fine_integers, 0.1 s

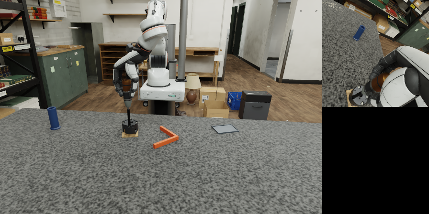R 634 -60 219, -1 1 -100, -50 -87 0, 28, tips 22 44 175, 33 93 178, 8 94 177, -14 61 79, -31 59 72. Base. Camera 1462 178 487, -93 -10 -36, -11 99 1
63353,-6019,21881,-30273,8018,279,2782,2207,4447,17510,3323,9303,17758,826,9416,17707,-1418,6090,7939,-3082,5949,7174,0,0,0

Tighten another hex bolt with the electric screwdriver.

63237,-5985,21391,-30256,8030,308,1254,2351,6599,16811,3161,8376,17566,818,8001,17163,-1438,6125,7893,-3020,5948,7177,3,0,0
